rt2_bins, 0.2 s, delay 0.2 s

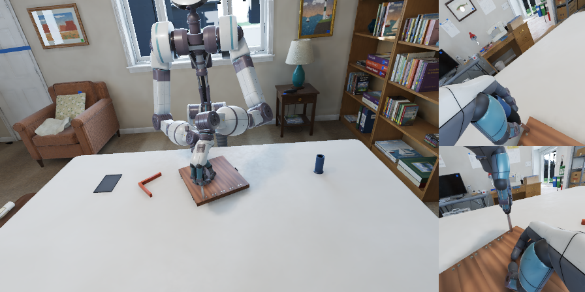R 586 61 20, 32 56 -76, 87 -50 0, 0, tips 25 44 133, 27 73 135, 9 54 93. L 707 35 132, 1 -1 -100, -99 17 -1, 21, tips 21 -37 153, 35 -79 154, 9 -78 154. Base. Camera 1546 199 760, -87 -7 -49, -4 100 -9

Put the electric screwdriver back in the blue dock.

0 128 128 131 128 128 128 255 128 128 128 128 128 128 128 128 128 128 128 134 128 128 128 243 128 128 128 128 128 128 128 128 128 128 128 128
